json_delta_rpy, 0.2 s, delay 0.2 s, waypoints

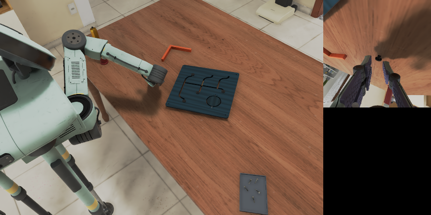R 654 216 47, 23 65 -72, -93 -7 -37, 24. Base. Camera 178 -699 1014, 31 57 -76, 80 -58 -11

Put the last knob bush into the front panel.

{"arm": {"position": {"x": 2.7, "y": 18.0, "z": 10.4}, "rotation": {"roll": -29.0, "pitch": 3.9, "yaw": -12.0}, "grip": 0.19}, "base": {"forward": 0.0, "left": 0.2, "turn_left": 0.0}}
